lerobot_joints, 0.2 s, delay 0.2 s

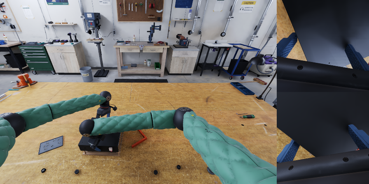R joints 69 2 -97 94 -129 95 27, 642 236 869, 29 -17 -94, 88 -35 33, 110. L joints 68 39 -85 82 -98 98 -70, 802 280 867, -33 14 -93, -86 36 36, 110. Torso joints 790. Camera 155 6 1569, 84 0 -54, 1 -100 0
{"right_j1.pos": 68.6, "right_j2.pos": 2.3, "right_j3.pos": -97.0, "right_j4.pos": 94.1, "right_j5.pos": -128.7, "right_j6.pos": 95.5, "right_j7.pos": 26.6, "right_grip.pos": 100, "left_j1.pos": 68.3, "left_j2.pos": 39.3, "left_j3.pos": -85.3, "left_j4.pos": 81.8, "left_j5.pos": -98.2, "left_j6.pos": 98.2, "left_j7.pos": -69.5, "left_grip.pos": 100, "t1.pos": 789.6}

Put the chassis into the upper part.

{"right_j1.pos": 68.6, "right_j2.pos": 2.3, "right_j3.pos": -97.1, "right_j4.pos": 93.8, "right_j5.pos": -130.3, "right_j6.pos": 95.5, "right_j7.pos": 28.7, "right_grip.pos": 100, "left_j1.pos": 68.1, "left_j2.pos": 39.0, "left_j3.pos": -85.5, "left_j4.pos": 81.1, "left_j5.pos": -97.1, "left_j6.pos": 99.0, "left_j7.pos": -72.1, "left_grip.pos": 100, "t1.pos": 789.0}
